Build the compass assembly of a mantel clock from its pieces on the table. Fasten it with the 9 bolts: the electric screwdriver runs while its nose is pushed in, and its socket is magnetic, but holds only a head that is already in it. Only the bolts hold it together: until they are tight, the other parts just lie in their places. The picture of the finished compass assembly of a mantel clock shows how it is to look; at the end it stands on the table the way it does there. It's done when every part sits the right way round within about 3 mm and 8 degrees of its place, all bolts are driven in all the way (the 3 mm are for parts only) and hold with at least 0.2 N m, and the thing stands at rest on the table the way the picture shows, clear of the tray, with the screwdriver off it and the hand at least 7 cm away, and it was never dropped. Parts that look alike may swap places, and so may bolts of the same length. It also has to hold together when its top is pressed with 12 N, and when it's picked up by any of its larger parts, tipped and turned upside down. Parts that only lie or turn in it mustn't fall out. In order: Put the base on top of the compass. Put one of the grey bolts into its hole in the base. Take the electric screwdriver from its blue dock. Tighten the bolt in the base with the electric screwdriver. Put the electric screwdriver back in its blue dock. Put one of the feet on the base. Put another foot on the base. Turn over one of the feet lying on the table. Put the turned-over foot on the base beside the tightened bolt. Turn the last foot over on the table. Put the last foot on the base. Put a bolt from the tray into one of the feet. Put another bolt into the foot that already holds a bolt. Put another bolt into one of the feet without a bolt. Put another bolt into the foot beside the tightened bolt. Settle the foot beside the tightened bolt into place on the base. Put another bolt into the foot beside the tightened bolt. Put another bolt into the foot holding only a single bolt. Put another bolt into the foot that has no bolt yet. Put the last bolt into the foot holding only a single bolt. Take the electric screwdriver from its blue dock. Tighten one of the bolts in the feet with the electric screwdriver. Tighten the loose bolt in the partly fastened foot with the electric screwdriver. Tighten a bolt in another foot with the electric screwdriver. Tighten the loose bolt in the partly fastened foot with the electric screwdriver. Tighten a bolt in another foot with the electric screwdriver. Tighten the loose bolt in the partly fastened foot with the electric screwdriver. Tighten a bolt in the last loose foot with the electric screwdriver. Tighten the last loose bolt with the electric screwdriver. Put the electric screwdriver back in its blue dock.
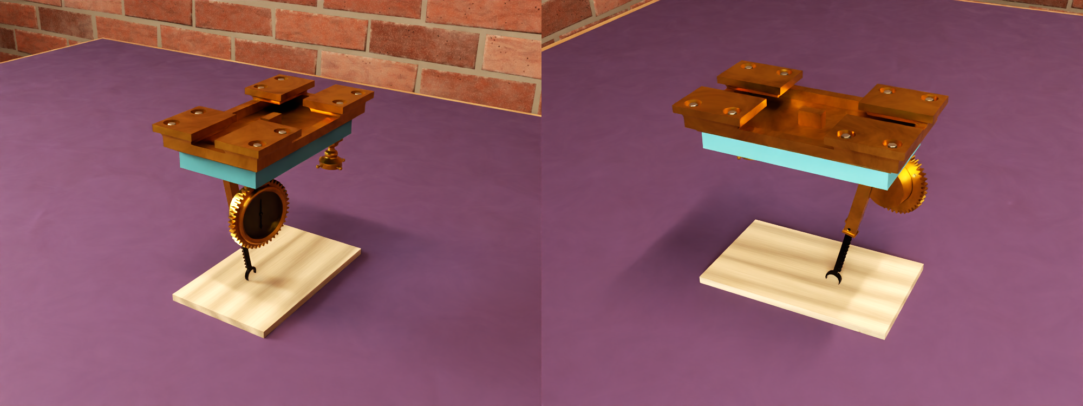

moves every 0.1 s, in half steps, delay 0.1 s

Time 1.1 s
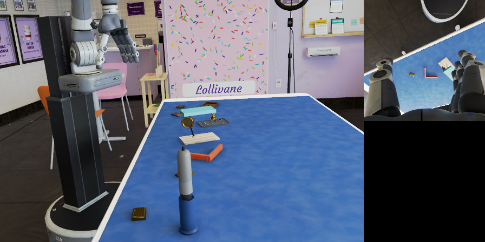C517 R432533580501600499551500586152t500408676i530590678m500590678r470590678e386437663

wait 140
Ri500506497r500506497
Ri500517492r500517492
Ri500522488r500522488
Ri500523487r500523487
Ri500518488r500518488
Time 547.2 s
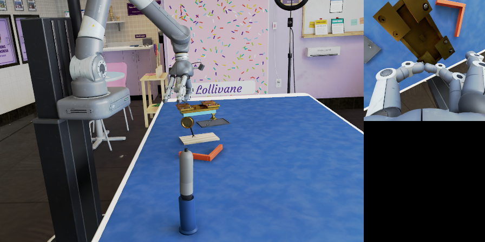C517 R497584607500597475455478414000t500488658i530605671m500509660r470614666e422452620

R499498502497500496500
hold
R500500500499500497500
hold
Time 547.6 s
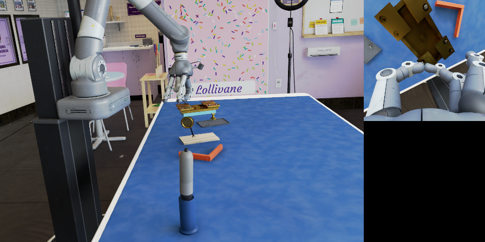C517 R497584607502596473455477414000t500488658i530605671m500509660r470614666e421452620

hold
hold
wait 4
R500500500503500504500
hold
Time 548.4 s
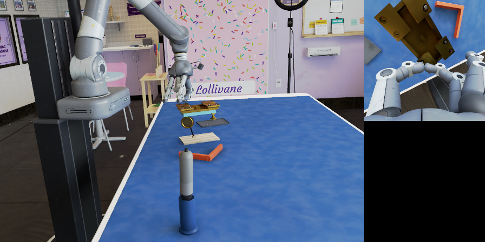C517 R497584607502596474455477414000t500488658i530605671m500509660r470614666e422452620

hold
hold
hold
hold
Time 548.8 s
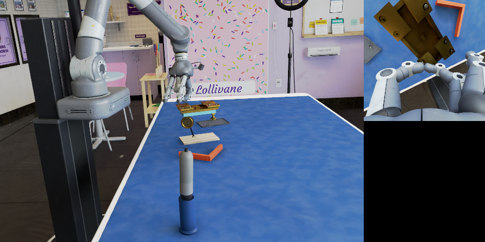C517 R497584607501597475455478414000t500488658i530605671m500509660r470614666e422452620

Rt500503498
hold
hold
hold
R500498500499500497500
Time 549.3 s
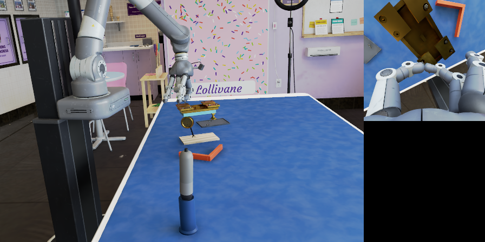C517 R497584607501597475455478414000t500488658i530605671m500509660r470614666e422452620

R500498500497500496500
Rt500502499
hold
hold
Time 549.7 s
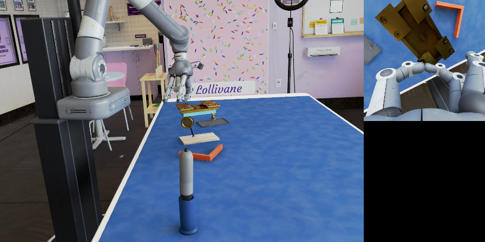C517 R497584607502596473455477414000t500488658i530605671m500509660r470614666e421452620

hold
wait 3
R500500500501500503500
hold
R501502498501500503500
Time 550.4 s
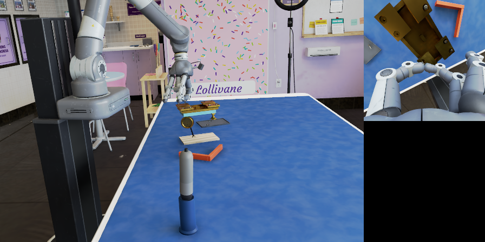C517 R497584607501596474455477414000t500488658i530605671m500509660r470614666e422452620

hold
R500500500
hold
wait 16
R500504500
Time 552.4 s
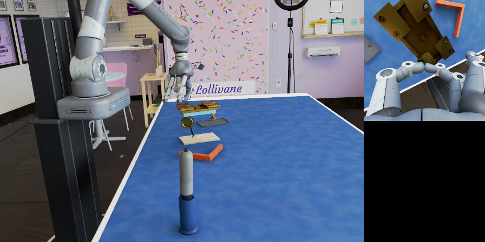C517 R497584607500597474455477414000t500488658i530605671m500509660r470614666e422453620

R500508500e497510501
R500508500
hold
hold
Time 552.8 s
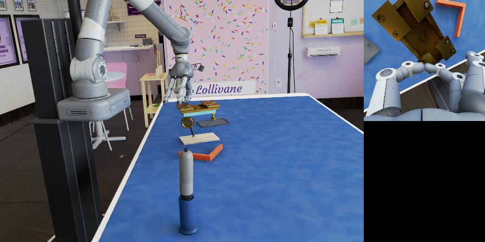C517 R497585607500597474455477414000t500488658i530605671m500509660r470614666e422454620

hold
hold
hold
hold
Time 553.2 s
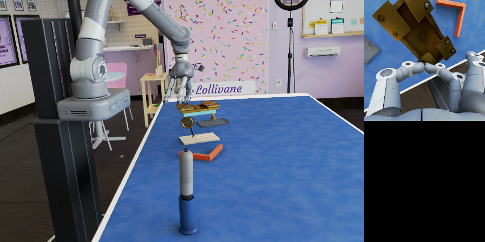C517 R497585607500597474455477414000t500488658i530605671m500509660r470614666e422454621

hold
hold
hold
hold
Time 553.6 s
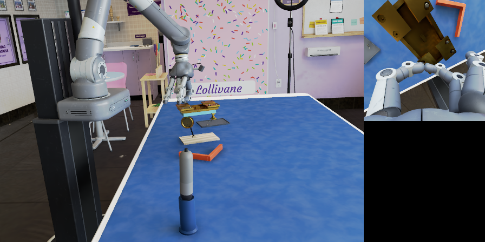C517 R497585607500597474455477414000t500488658i530605671m500509660r470614666e422454621

hold
hold
hold
hold
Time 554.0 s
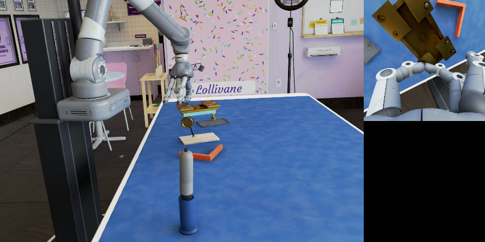C517 R497585607500597474455477414000t500488658i530605671m500509660r470614666e422454621

Rt500501499m500498499
Rt500501500m500499500
Rt500499500m500501500
Rt500497500m500503500
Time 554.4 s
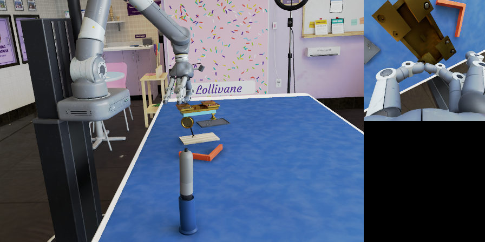C517 R497585607500597474455477414000t500488658i530605671m500509660r470614666e422454621

Rt500495500m500505500
Rt500496500i500507495m500505500r500504497
Ri500513491r500507494
Ri500515490r500506495
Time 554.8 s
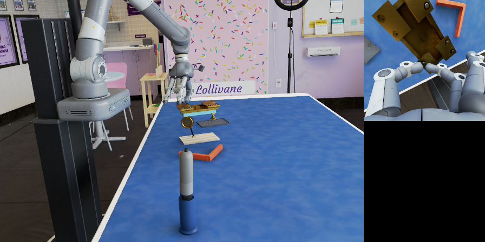C517 R497585607500597474455477414006t500484658i530610668m500514660r470616664e422454621

Rt500499500i500513491r500505496
Ri500508494r500505496
Rr500505496
Ri500502498r500505495
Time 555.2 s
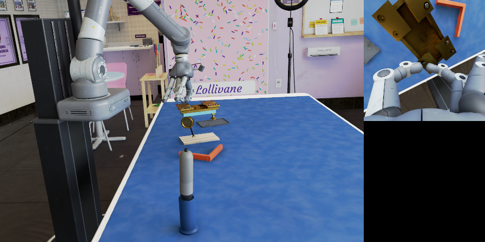C517 R497585607500597474455477414007t500484658i530623658m500514660r470621660e422454621

hold
Rr500504496
hold
Rr500505496
Rr500505496
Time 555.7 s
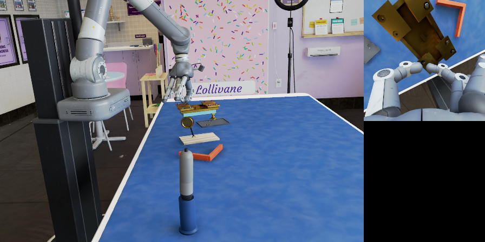C517 R497585607500597474455477414007t500484658i530624657m500514660r470621660e422454621

hold
Rr500501499
Rr500501499
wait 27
R500494500
R498484499
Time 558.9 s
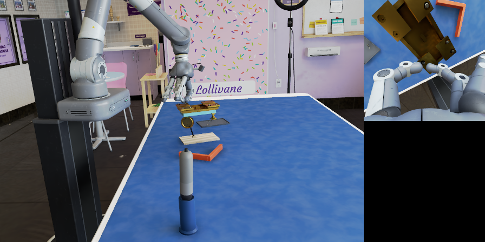C517 R497585607500597474455477414007t500484658i530624657m500514660r470623658e422454620

R498468499
R500448500
R498442504500496500500
R492446507502488501500
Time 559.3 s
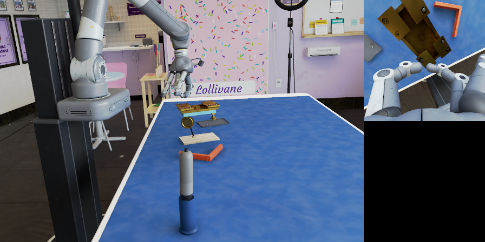C517 R497576607501597474455477414007t500483658i530624657m500514660r470623658e417450612

R487462518501474503500e479482431
R481486535501454503500
R477508549502438501500
R473522558502428501500
